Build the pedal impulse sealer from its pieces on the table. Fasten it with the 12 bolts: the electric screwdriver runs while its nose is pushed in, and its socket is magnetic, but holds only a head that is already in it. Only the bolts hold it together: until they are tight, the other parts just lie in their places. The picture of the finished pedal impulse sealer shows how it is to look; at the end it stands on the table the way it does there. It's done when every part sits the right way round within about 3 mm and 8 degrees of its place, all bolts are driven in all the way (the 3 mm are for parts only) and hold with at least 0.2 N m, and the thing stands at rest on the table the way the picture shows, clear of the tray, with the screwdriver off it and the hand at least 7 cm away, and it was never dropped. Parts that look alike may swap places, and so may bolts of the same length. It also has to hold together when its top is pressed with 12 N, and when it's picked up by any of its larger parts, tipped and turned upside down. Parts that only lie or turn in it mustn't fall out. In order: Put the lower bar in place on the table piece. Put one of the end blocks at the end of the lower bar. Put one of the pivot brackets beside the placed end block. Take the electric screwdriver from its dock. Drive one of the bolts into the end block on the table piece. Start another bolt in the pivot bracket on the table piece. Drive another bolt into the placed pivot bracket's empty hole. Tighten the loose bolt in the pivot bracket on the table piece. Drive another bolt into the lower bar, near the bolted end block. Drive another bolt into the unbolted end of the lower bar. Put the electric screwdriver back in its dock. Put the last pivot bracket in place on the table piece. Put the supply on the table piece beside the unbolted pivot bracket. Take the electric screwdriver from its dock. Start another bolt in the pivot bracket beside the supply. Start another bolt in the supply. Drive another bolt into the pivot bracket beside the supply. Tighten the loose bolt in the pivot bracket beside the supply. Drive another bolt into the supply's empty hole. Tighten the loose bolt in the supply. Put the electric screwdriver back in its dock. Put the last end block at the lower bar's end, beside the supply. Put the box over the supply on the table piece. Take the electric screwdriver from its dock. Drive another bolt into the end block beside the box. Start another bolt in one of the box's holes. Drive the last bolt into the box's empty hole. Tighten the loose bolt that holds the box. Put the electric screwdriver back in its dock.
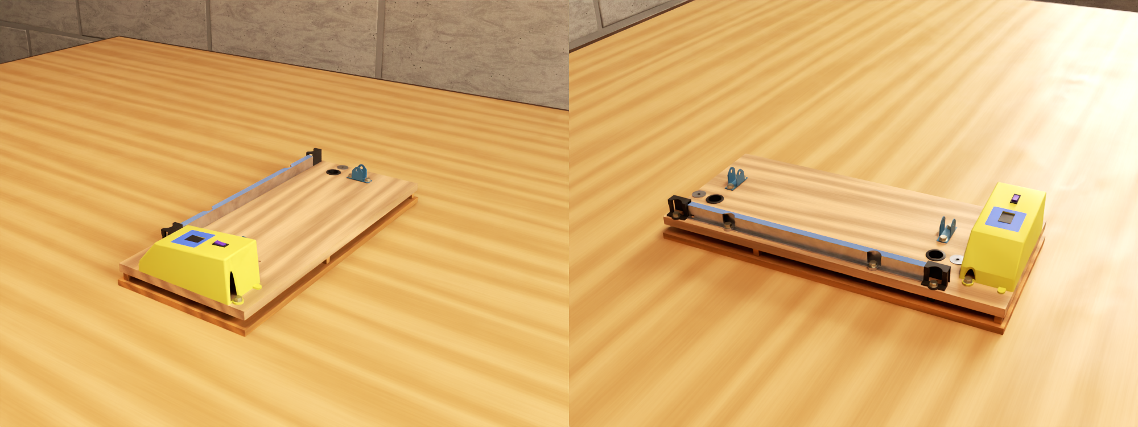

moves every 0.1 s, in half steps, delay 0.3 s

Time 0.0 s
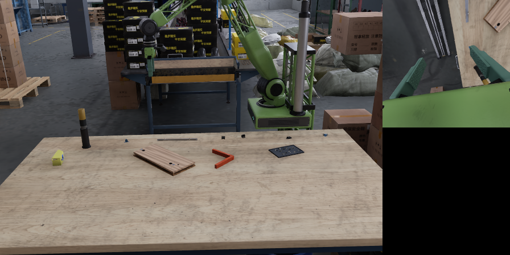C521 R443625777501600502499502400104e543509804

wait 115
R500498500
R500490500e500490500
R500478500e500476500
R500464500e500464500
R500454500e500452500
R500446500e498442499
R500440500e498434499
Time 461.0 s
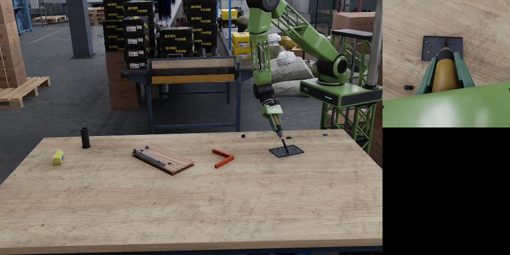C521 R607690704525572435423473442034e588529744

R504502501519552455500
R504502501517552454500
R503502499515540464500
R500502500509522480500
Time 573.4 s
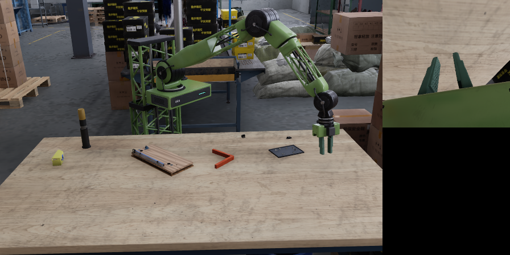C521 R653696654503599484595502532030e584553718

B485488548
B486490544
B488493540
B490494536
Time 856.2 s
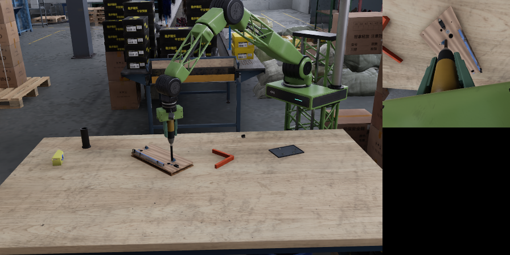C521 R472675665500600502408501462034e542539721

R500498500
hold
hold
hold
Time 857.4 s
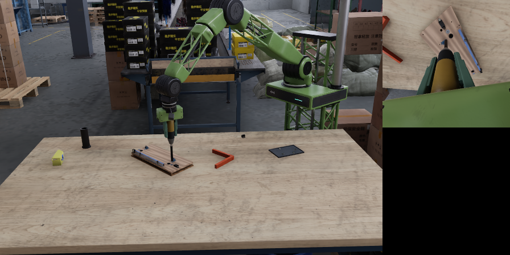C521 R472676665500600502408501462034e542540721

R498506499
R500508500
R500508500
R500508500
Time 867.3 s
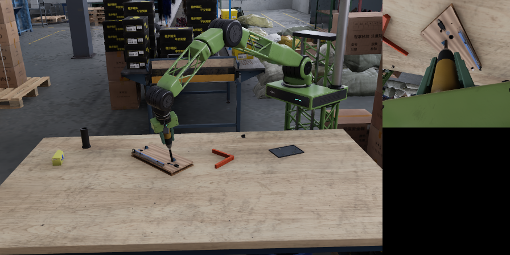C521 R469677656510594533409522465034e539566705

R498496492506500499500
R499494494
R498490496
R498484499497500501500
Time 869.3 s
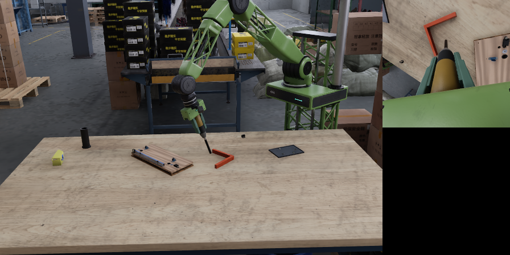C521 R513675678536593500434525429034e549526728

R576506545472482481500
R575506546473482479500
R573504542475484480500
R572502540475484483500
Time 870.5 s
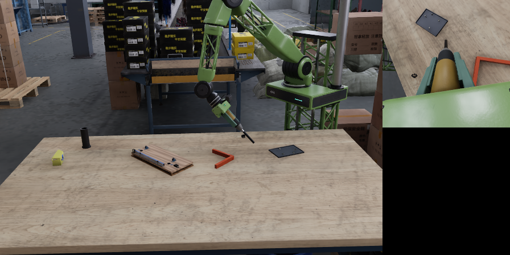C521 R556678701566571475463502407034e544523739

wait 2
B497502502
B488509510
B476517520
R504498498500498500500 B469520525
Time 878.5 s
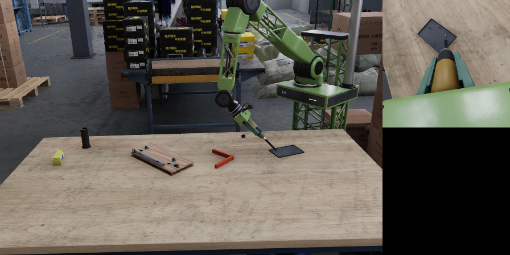C521 R581687693568570480471502404034e562530726

R521502495
R517502497
R512502496
R509504497
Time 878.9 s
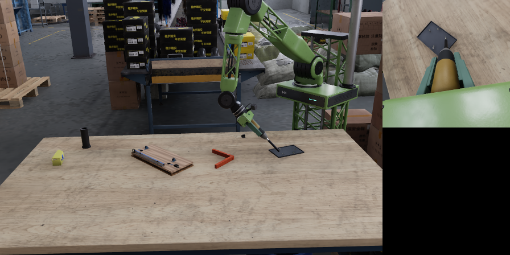C521 R585688692568570479470501405034e563530724

R507504497
R506504499500502500500
R504504498
R504504498
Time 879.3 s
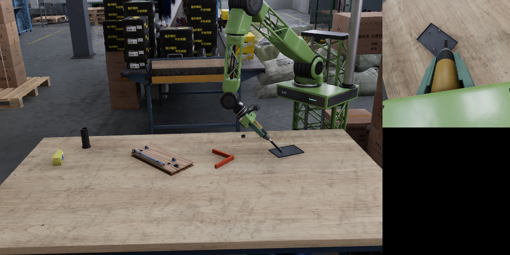C521 R588689691568570479470501405034e564531722

R503504499
R504504501
R504504501
R503504499
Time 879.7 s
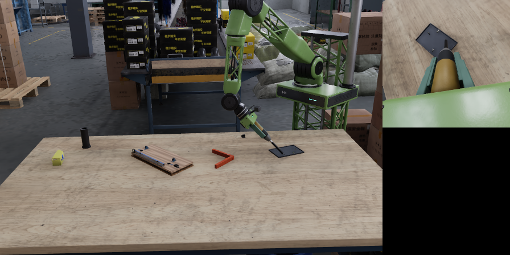C521 R589690691568570479469501405034e564531721

hold
hold
hold
hold
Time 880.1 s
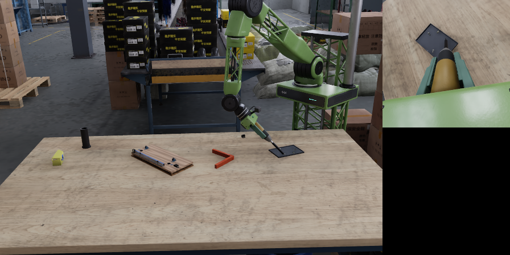C521 R589691691569569478469501405034e564533721

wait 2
R501502498501496503500
R501502491501488503500
R498502484502482501500
R496502481502476504500
R497500479501472503500
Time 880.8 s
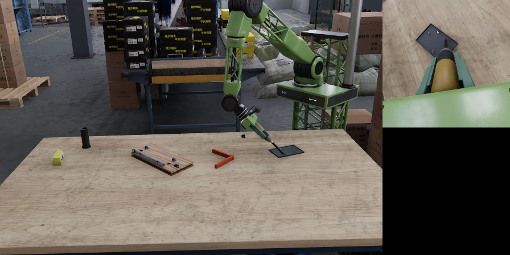C521 R589691690570569483475501403034e564533720

R500500478499470504500
R500502478501472503500
R503500478501472503500
R503500478499470502500
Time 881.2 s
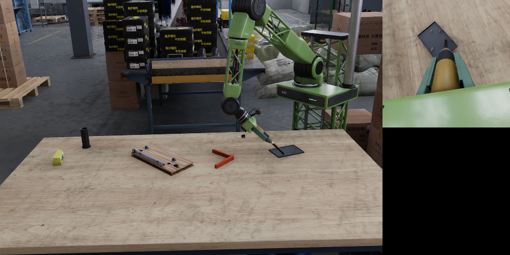C521 R589691685572569498496502400034e568535714

R506500477498470503500
R507500478499472502500
R509502480501472503500
R508502484501474503500
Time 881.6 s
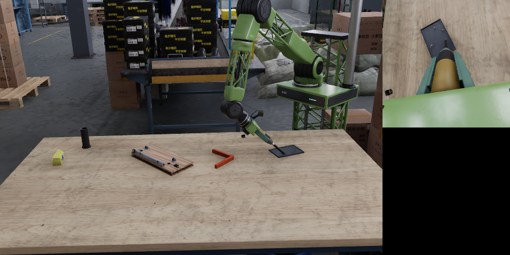C521 R590691681571569512516501401034e573538706

R512502493499486502500
R515502503
R514502507
R514502507
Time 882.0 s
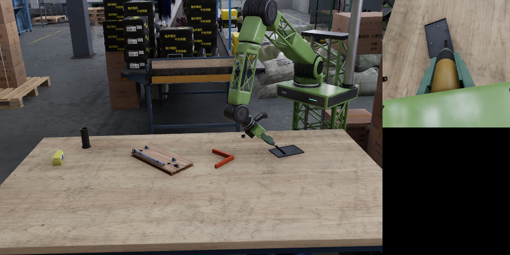C521 R592691678568569525533502405034e578540700

R514502507
R514502507
R515502506
R515502506
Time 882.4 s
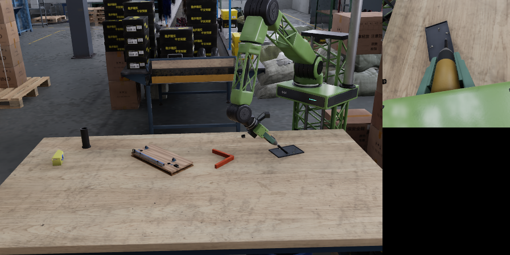C521 R595691680568569524532501405034e579539700

R515502506
R514502507
R514502507
R514502507
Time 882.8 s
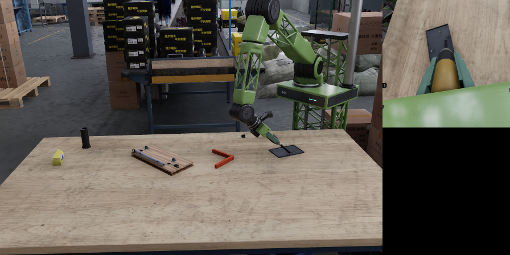C521 R599691681568569524532501405034e581538700

R515500506
R515500506
R515502506
R514502507
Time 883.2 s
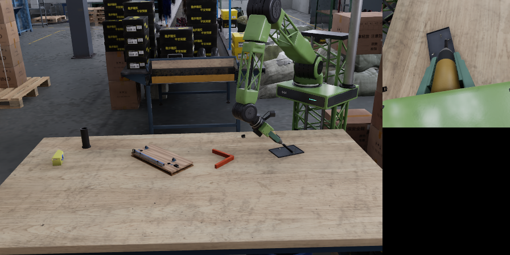C521 R602691683568569524532501405034e582537699

R514502507
R514500507
R515500506
R515500506
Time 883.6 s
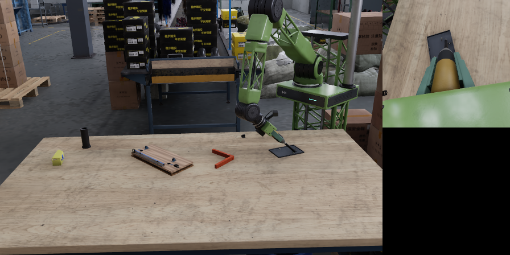C521 R605691684568569524532501405034e584536699

R515500506
R513500506
hold
hold
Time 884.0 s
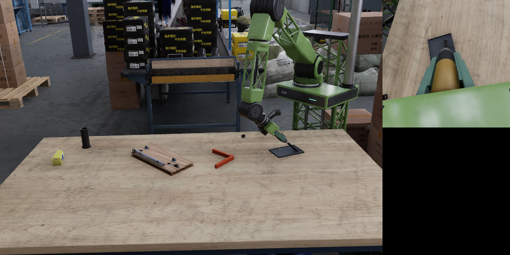C521 R609691685568569524532501405034e585535699

hold
hold
hold
hold
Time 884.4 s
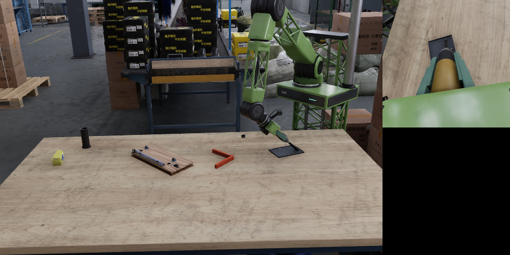C521 R609691686568569524532501405034e586535699

hold
hold
hold
hold
hold
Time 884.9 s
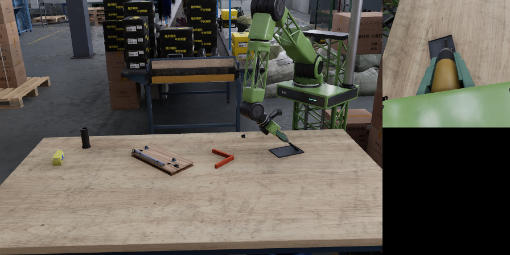C521 R609691686568569524532501405034e586535699

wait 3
R503502499
R504502501
R503502502
R503502502502502504500
R503504502516516508500
R502504501528530512500
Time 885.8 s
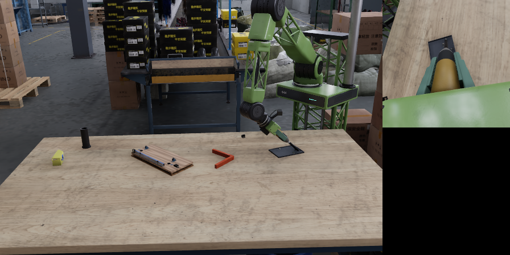C521 R610691686568569524532501405034e586535698

R499502502534538514500
R499502502533536515500
R499502502521522512500
R499502502504504505500
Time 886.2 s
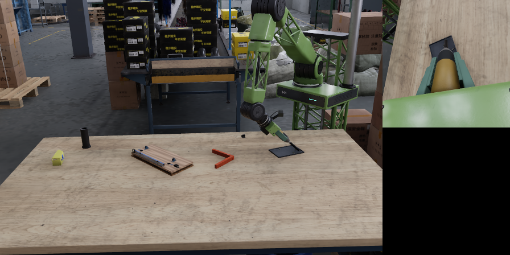C521 R610691687569568524513521403034e586535698

R500504500479480498500
R500502500460458492500
R501502498450450488500
R501502498449448487500
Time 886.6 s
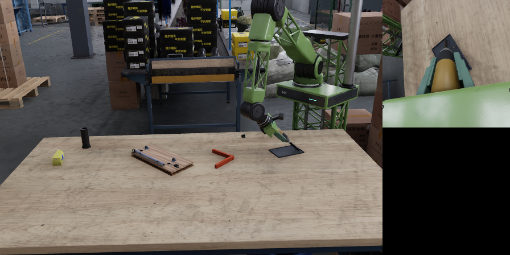C521 R610691687569568524506528404034e586535698

R501502498450448488500
R501502498452452489500
R501504498470470494500
R500504500494494501500
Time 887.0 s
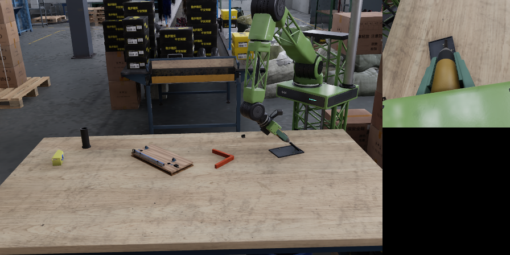C521 R611691686568569524543490410034e586535698

R500504500519520511500
R499502502538542516500
R499502502547550520500
R502504501547550520500
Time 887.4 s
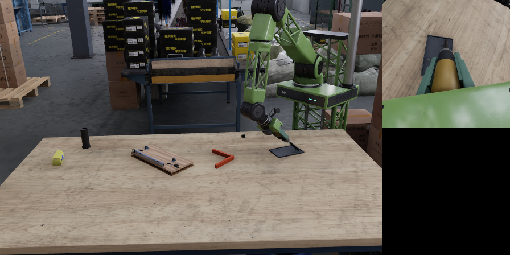C521 R611691686568569525552479417034e586535698

R502504501536538515500
R500504500520522509500
R500504500494494498500
R498506499471470490500
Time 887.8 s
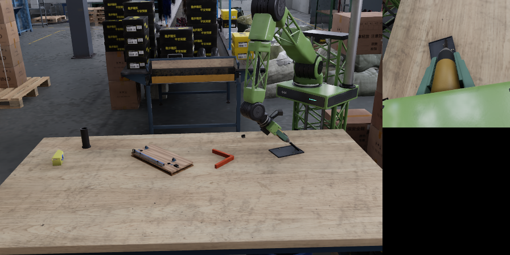C521 R611691687569569524522513403034e586535698

R497508498462462484500
R497510498467468485500
R497512501496494492500
R497512501526522501500
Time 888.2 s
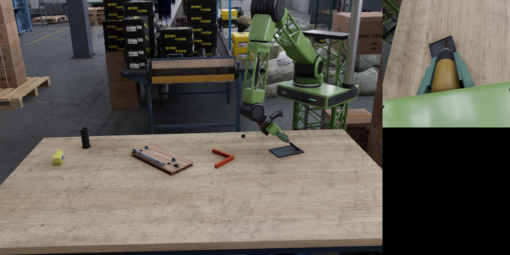C521 R610691686570566525537496407034e584537698

R496512499540532505500
R496512499538528504500
R496512499511506495500
R497512498479484485500
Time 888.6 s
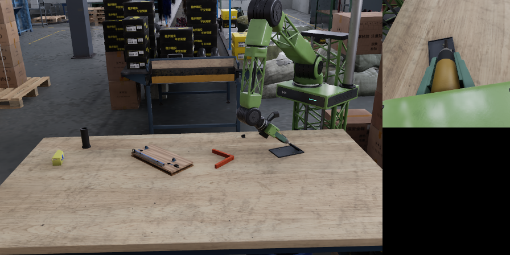C521 R609693686575561526532502405034e581543696

R497512498469476481500
R498512499475480483500
R498512499500496490500
R498512499519510496500
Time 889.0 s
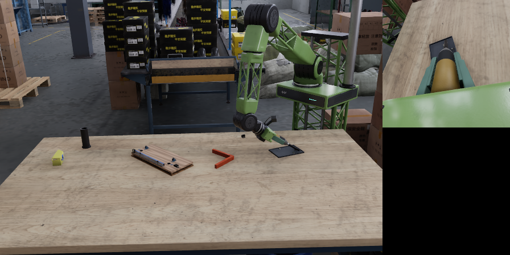C521 R608695686579554528533501405034e577549694

R502508501517510500500
hold
R503500502
hold
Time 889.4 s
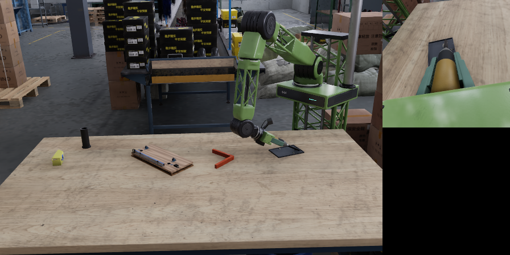C521 R607697685583547529534500406034e574555693

hold
R503500499
R500498500
R498494499501500503500
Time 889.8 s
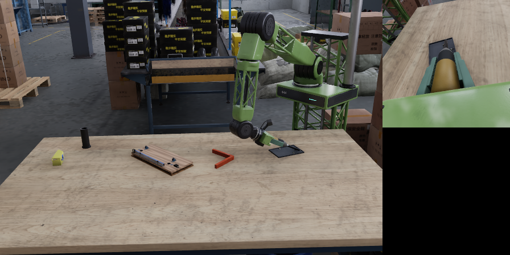C521 R607697685584547529533501405034e574555693

R496488499498500506500
R498480499497500512500
R503468502495500518500
R510460507493500524500
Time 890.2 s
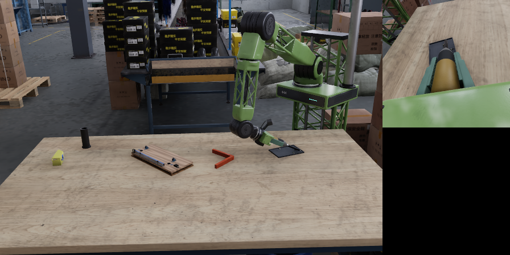C521 R607696685583548529533501406034e575553694

R508456513491500530500
R505456521489500534500
R504462522489500531500
R505470518492500526500
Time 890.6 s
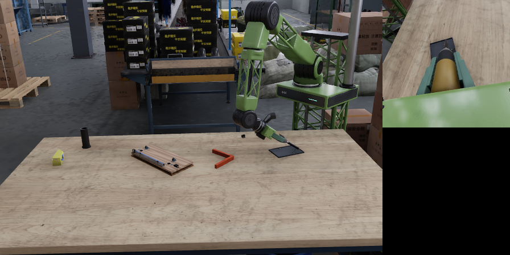C521 R608688687572565526532502405034e583536699

R505480513495500518500
R505484511497500512500
R502490504498500506500
hold
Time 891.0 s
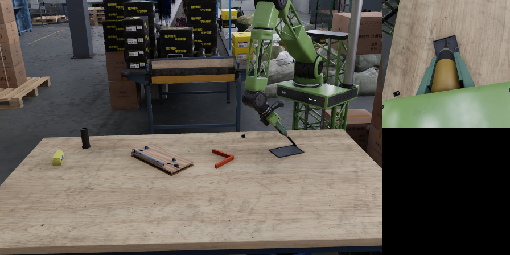C521 R609682691557579520532501405034e593520707

hold
R499498502500500500500
hold
hold
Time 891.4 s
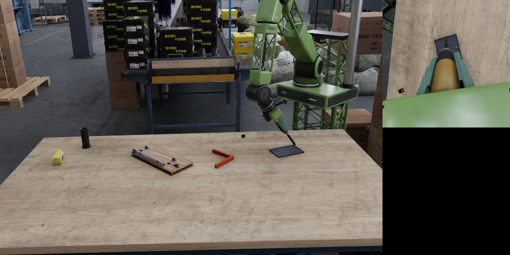C521 R609681691555581520532502405034e595518708

hold
hold
hold
hold
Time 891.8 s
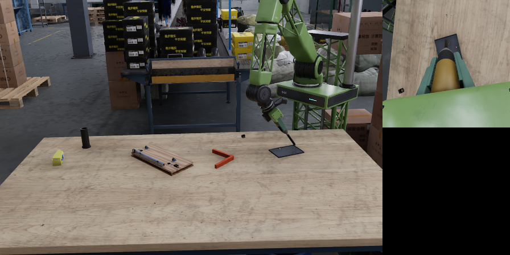C521 R609681691555581520532502405034e595518708

hold
hold
hold
hold
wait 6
